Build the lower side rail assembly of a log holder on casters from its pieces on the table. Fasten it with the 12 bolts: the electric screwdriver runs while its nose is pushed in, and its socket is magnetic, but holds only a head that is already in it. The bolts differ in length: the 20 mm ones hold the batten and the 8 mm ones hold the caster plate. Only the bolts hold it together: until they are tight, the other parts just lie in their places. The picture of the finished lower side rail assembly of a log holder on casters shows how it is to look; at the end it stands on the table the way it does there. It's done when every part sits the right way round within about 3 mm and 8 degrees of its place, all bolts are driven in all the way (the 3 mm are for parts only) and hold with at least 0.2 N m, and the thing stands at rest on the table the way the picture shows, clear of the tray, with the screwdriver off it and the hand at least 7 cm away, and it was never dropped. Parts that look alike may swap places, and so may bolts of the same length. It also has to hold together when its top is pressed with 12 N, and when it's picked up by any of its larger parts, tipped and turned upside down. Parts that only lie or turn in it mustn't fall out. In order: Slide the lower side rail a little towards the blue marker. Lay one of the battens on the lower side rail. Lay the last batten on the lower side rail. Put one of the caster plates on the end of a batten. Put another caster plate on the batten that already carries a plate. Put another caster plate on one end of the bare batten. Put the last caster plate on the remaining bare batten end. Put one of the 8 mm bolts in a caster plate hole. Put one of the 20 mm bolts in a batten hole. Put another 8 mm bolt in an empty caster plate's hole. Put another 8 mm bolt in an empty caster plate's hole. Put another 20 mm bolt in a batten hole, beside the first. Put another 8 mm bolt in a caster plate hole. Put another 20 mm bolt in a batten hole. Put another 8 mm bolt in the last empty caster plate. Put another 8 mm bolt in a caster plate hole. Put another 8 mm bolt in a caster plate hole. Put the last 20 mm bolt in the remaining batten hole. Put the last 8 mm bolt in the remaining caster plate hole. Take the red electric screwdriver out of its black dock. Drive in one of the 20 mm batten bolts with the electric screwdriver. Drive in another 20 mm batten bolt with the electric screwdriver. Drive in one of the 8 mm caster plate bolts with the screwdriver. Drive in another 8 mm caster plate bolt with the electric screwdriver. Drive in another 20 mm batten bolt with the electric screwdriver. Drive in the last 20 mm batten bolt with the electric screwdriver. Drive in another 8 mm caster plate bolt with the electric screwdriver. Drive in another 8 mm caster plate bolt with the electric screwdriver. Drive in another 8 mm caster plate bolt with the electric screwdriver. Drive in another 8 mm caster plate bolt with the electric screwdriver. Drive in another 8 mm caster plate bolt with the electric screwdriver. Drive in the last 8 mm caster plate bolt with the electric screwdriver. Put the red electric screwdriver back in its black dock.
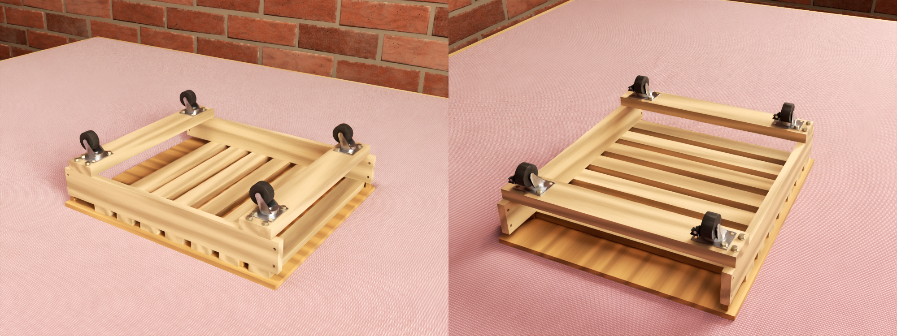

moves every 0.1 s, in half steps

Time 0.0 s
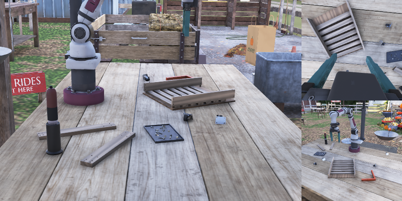C516 R538546647500600501500501400080

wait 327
R500500500500500500460
R505508498500498500460
R513520497500494500460
R523542494500488500500
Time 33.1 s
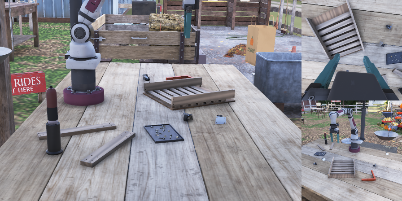C516 R539548647500600501502501400065

R536564491500482500466
R544580488498476499500
R551590487498472499500
R547594485498472499500
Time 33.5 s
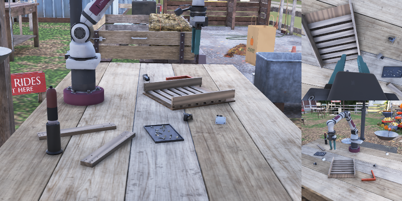C516 R549567644499600500521500402031

R541594485499472497500
R537594487499472497500
R538594490499472497500
R532590494501476498500
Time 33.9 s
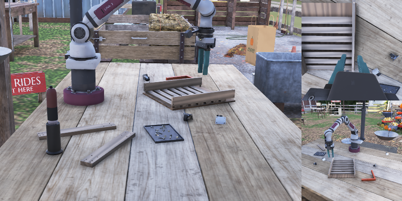C516 R557587642499600500540500408031

R524580496502482496500
R514564498500490496500
R507546499499496497500
R503526499
